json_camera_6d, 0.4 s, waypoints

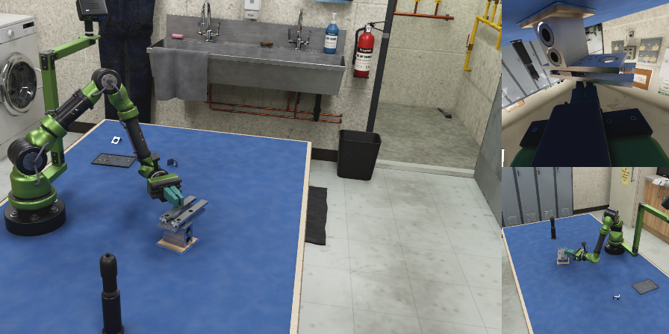R -212 98 1459, 53 41 -74, 84 -18 50, 6. Camera 832, 6 -90 -42
{"arm": {"position": [-0.212, 0.098, 1.459], "rotation": [-0.077, 0.892, 0.445, 0.845, -0.179, 0.505], "gripper": 0.006}}

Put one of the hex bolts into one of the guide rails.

{"arm": {"position": [-0.214, 0.099, 1.458], "rotation": [-0.080, 0.891, 0.448, 0.844, -0.179, 0.506], "gripper": 0.000}}
